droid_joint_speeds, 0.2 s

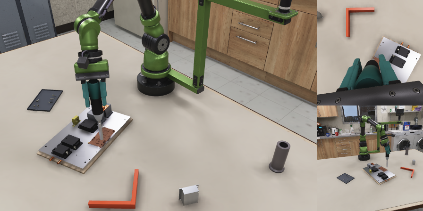R joints 1 14 24 100 -7 59 124, 412 194 212, 19 30 -94, 84 -54 0, 38. Camera 781 890 757, -54 -60 -59, -74 67 0

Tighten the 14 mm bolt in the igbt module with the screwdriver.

[-0.09, 0.06, 0.00, 0.11, -0.01, -0.18, 0.16, 0.98]
